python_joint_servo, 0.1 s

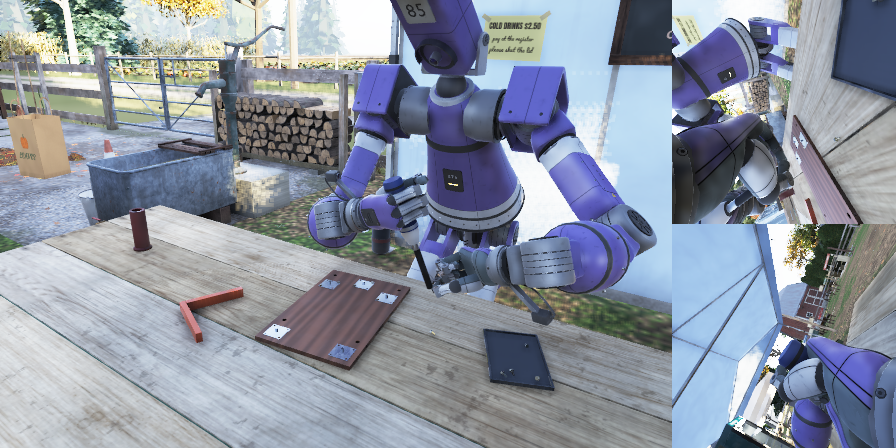R joints 63 6 -31 90 121 -49 24, 477 132 287, -55 73 40, 82 57 7, 0, tips 35 64 103, 20 38 68, 5 37 67, -9 34 62. L joints 64 44 -28 88 116 -92 -157, 482 139 96, 37 -81 -46, 92 38 9, 0, tips 19 -41 106, 19 -51 107, 7 -44 66, -10 -42 58. Torso joints 354. Base. Camera 1186 430 498, -77 -54 -35, -58 82 0
right.servo_j([1.093, 0.108, -0.547, 1.566, 2.107, -0.850, 0.411])
right.gripper.move(0.000)
right.move_thumb(0.035, 0.064, 0.103)
right.move_index(0.020, 0.038, 0.068)
right.move_middle(0.005, 0.037, 0.067)
right.move_ring(-0.009, 0.034, 0.062)
left.servo_j([1.126, 0.765, -0.488, 1.538, 2.031, -1.610, -2.732])
left.gripper.move(0.000)
left.move_thumb(0.019, -0.041, 0.106)
left.move_index(0.019, -0.051, 0.107)
left.move_middle(0.007, -0.044, 0.066)
left.move_ring(-0.010, -0.042, 0.058)
torso.move(0.354)
base.move(0.000, 0.000, 0.000)

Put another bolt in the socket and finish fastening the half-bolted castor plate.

right.servo_j([1.085, 0.094, -0.538, 1.559, 2.119, -0.856, 0.392])
right.move_thumb(0.035, 0.066, 0.102)
right.move_index(0.020, 0.044, 0.057)
right.move_middle(0.005, 0.044, 0.058)
right.move_ring(-0.011, 0.044, 0.055)
left.servo_j([1.107, 0.774, -0.484, 1.540, 2.030, -1.610, -2.749])
left.move_thumb(0.018, -0.044, 0.104)
left.move_index(0.019, -0.048, 0.106)
